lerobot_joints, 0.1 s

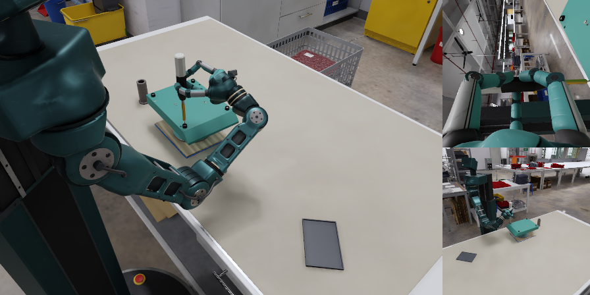R joints -63 33 85 119 -78 151, 58 456 293, -100 4 -4, 2 -51 -86, 23, tips 0 -14 145, 13 7 145, -26 15 151. Torso joints 546. Base. Camera 450 -329 813, -25 70 -67, 94 33 1
{"j1.pos": -63.0, "j2.pos": 32.5, "j3.pos": 85.2, "j4.pos": 119.4, "j5.pos": -77.9, "j6.pos": 151.5, "grip.pos": 15, "thumb_x.pos": 0.0, "thumb_y.pos": -14.3, "thumb_z.pos": 144.8, "index_x.pos": 12.6, "index_y.pos": 7.3, "index_z.pos": 145.5, "middle_x.pos": -26.2, "middle_y.pos": 15.1, "middle_z.pos": 151.0, "t1.pos": 545.9, "forward.pos": 0.0, "left.pos": 0.0, "turn_left.pos": 0.0}

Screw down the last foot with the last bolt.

{"j1.pos": -62.8, "j2.pos": 32.0, "j3.pos": 85.1, "j4.pos": 119.5, "j5.pos": -78.3, "j6.pos": 151.1, "grip.pos": 6, "thumb_x.pos": 0.0, "thumb_y.pos": -4.4, "thumb_z.pos": 139.4, "index_x.pos": -6.7, "index_y.pos": -3.8, "index_z.pos": 131.5, "middle_x.pos": 9.4, "middle_y.pos": -5.2, "middle_z.pos": 127.6, "t1.pos": 546.0, "forward.pos": 0.0, "left.pos": 0.0, "turn_left.pos": 0.0}
